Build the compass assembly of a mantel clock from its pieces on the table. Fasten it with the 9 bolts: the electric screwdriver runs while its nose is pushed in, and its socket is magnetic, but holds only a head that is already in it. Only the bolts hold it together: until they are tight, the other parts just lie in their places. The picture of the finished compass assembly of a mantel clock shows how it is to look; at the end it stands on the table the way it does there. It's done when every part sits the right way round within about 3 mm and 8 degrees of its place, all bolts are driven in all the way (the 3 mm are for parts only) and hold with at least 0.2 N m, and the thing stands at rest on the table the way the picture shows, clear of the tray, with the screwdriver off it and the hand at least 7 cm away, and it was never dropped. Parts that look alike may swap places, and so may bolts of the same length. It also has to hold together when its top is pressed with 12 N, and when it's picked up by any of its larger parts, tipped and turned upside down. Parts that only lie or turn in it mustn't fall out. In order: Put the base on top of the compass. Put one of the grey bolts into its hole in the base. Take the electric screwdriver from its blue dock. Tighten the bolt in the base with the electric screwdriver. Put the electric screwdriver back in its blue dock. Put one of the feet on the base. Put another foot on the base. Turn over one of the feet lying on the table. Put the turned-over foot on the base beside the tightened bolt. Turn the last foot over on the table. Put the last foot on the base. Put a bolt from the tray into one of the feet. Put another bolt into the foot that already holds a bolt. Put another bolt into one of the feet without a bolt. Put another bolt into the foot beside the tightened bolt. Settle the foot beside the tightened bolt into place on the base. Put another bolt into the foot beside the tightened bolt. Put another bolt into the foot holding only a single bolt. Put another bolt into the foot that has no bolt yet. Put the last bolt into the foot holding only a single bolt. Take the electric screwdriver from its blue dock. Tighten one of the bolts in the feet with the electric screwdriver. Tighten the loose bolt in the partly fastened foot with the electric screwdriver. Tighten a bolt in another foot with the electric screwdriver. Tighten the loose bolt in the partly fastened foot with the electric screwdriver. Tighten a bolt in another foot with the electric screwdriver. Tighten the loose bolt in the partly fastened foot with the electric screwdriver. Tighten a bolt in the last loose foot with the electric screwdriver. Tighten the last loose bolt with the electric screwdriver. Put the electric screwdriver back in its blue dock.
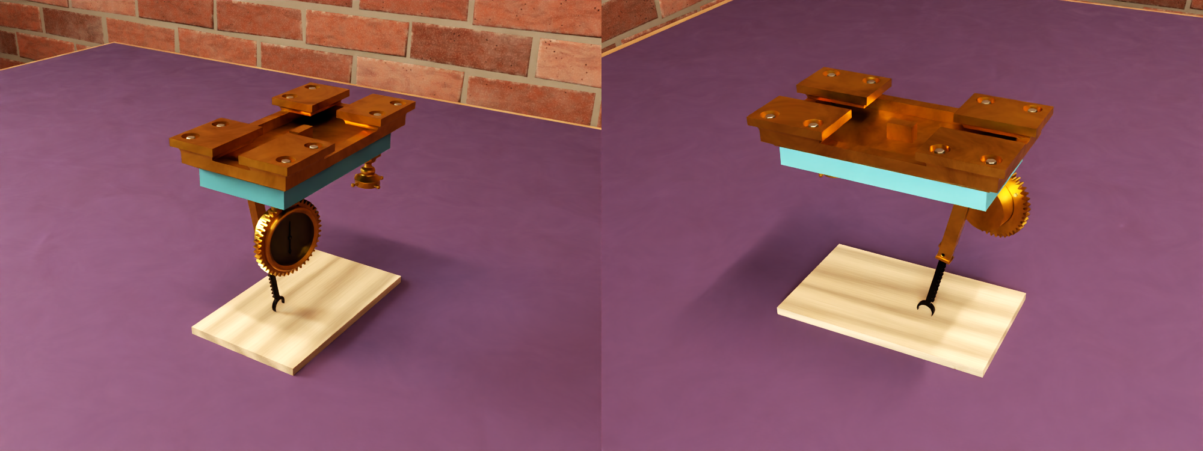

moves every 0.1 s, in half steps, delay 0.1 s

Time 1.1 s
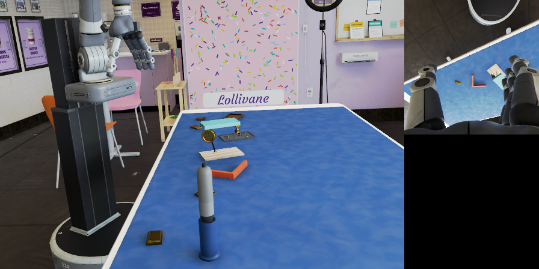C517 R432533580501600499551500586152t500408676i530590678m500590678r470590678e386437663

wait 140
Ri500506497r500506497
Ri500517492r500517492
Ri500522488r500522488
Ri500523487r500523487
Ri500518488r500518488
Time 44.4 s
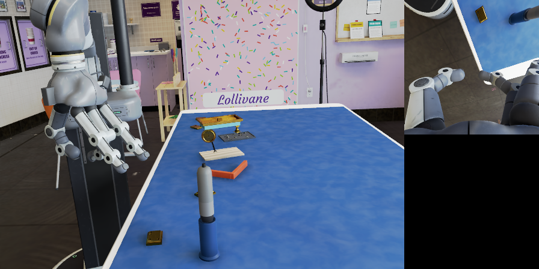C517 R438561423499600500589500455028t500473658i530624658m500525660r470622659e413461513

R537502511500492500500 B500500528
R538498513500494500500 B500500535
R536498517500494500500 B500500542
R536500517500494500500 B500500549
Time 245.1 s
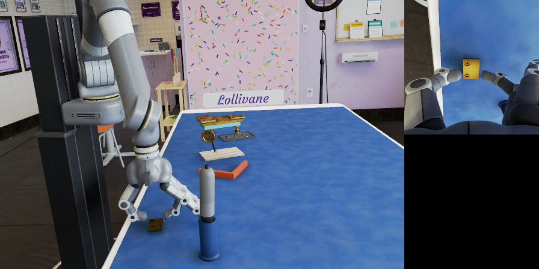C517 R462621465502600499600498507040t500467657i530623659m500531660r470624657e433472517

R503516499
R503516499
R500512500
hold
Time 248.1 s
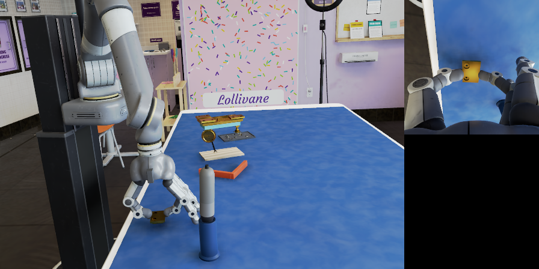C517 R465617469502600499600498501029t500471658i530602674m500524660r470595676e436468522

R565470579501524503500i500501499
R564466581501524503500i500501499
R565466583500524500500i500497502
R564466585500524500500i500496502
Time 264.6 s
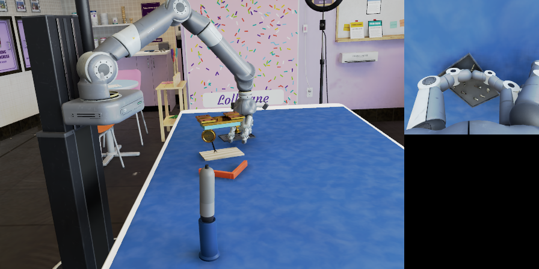C517 R541625651499600498461498408000t500488658i530625657m500509660r470625657e473487633

Rt500501499i500493506m500497498r500494505
Ri500493506r500493506
Ri500493505r500492506
Ri500493505r500493505
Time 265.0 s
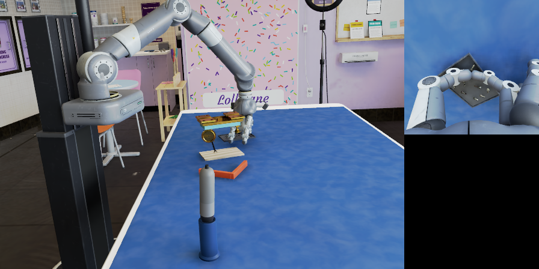C517 R541625651498600498461498408000t500488657i530617663m500508660r470618663e473487633

Ri500494504
Ri500496503r500496503
hold
hold
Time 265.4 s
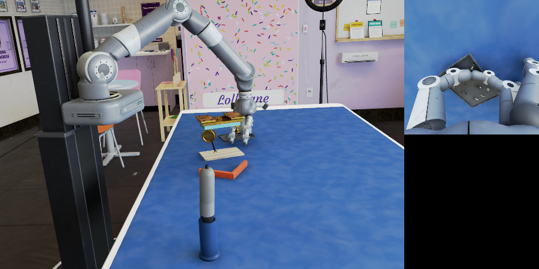C517 R541625651499600498461498408000t500488658i530612667m500508660r470612667e473487633

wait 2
Rt500500499i500504497m500500499r500504497
Rt500497500i500510493m500503500r500510492
Rt500496500i500513490m500506500r500513490
Ri500510492r500511492
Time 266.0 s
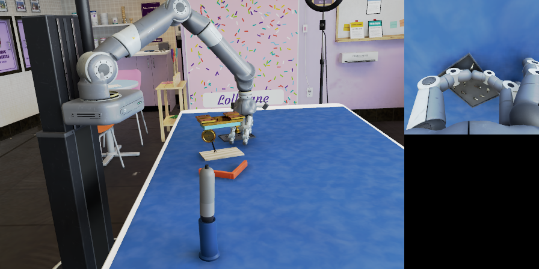C517 R541625651498600498461498408000t500487657i530617663m500510659r470616664e473487633

hold
hold
hold
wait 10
R501496498
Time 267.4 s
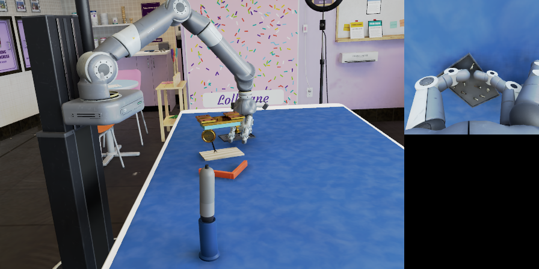C517 R541624651498600498461498408006t500484658i530624657m500514660r470624658e473487633

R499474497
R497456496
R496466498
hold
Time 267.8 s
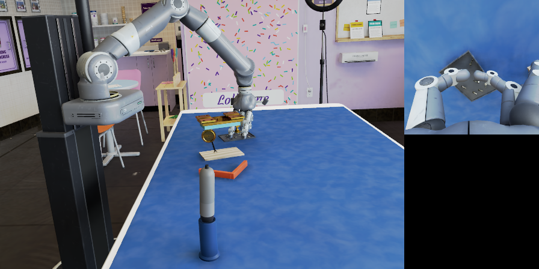C517 R541618651499600498461498408006t500484658i530624657m500514660r470624658e471483632

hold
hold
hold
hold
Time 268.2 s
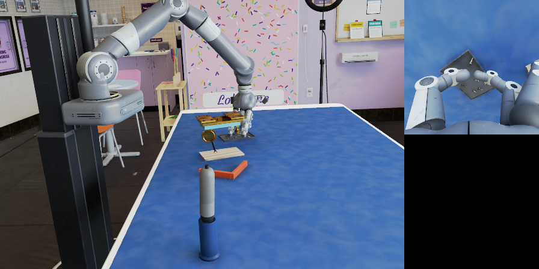C517 R541618651499600498461498408006t500484658i530624657m500514660r470624658e471483632

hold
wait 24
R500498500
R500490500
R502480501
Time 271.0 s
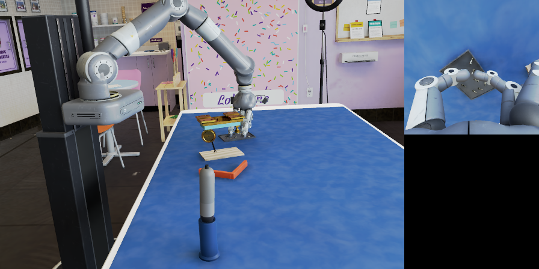C517 R541617651498600498461498408006t500484658i530624657m500514660r470624658e471482632

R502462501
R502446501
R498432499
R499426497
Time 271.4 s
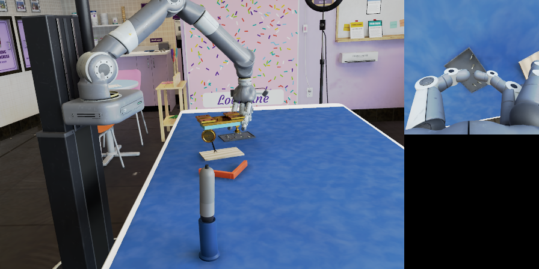C517 R541606651499600498461498408007t500484658i530624657m500514660r470624658e467476631

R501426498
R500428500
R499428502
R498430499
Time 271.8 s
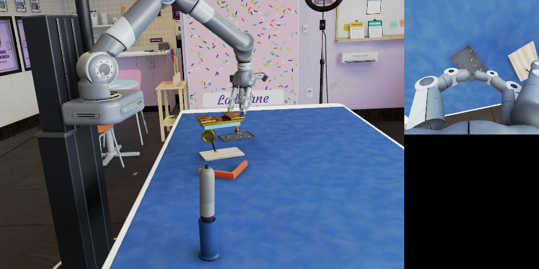C517 R541590651499600498461498408007t500484658i530624657m500514660r470624658e461469628

R500430500
R501428503
R499434502501496503500
R499446502501490503500
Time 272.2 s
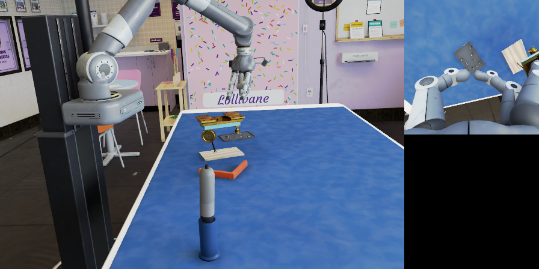C517 R541574651499600499462498408007t500484658i530624657m500514660r470624658e456463625

R496484500500476500500
R487524499500458500500
R482556496500440500500
R480574495502430501500
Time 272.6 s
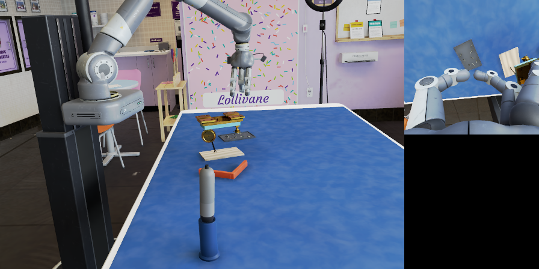C517 R538577651499600498492498400007t500484658i530624657m500514660r470624658e457462623

R478582496502428501500
R478584496503428499500
R476582495503428499500
R476580495502430501500
